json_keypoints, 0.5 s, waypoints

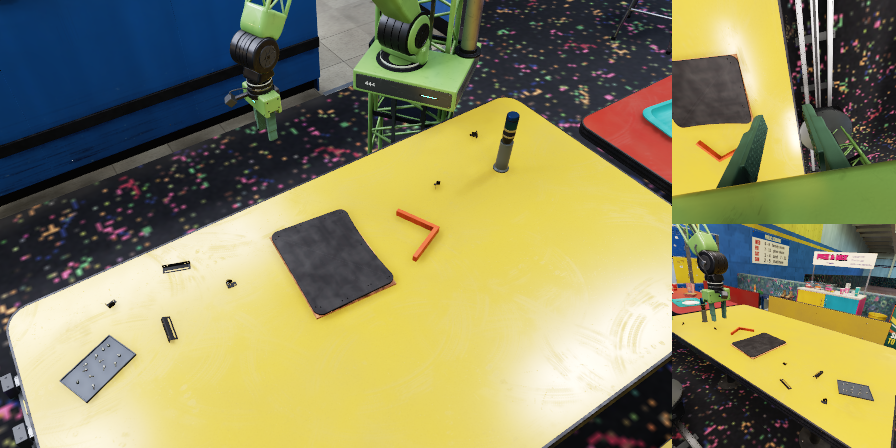R 693 -159 1004, 2 2 -100, -50 -87 -3, 47. Base. Camera 1728 532 1971, -61 -30 -73, -41 91 -3
{"arm": {"points": [691.0, -161.9, 1124.2, 709.7, -130.3, 1005.2, 676.6, -188.1, 1003.3]}, "base": [0.0, 0.0, 0.000]}

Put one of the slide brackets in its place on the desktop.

{"arm": {"points": [865.7, -227.8, 1033.1, 881.5, -201.8, 913.9, 845.4, -241.6, 912.6]}, "base": [0.1, 0.0, 0.000]}
